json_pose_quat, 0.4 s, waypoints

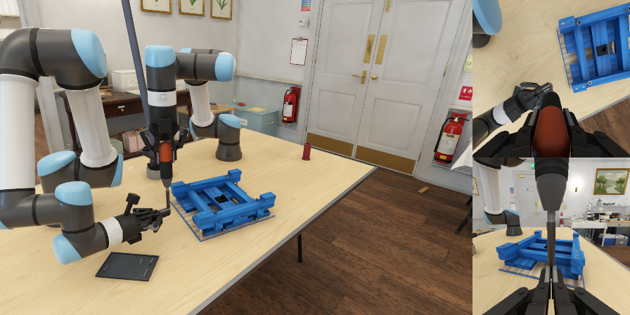R 423 -255 106, 0 100 -8, 100 0 0, 1. L 423 -233 296, 0 0 -100, 50 87 0, 36. Camera 1106 -685 624, -62 69 -38, 73 68 4
{"right": {"position": [0.423, -0.255, 0.106], "rotation": [0.480, -0.519, -0.521, -0.478], "gripper": 0.001}, "left": {"position": [0.423, -0.233, 0.296], "rotation": [0.000, 0.259, 0.966, -0.001], "gripper": 0.036}}

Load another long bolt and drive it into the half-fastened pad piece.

{"right": {"position": [0.423, -0.256, 0.106], "rotation": [0.483, -0.518, -0.518, -0.479], "gripper": 0.020}, "left": {"position": [0.423, -0.232, 0.297], "rotation": [-0.001, 0.259, 0.966, 0.001], "gripper": 0.001}}
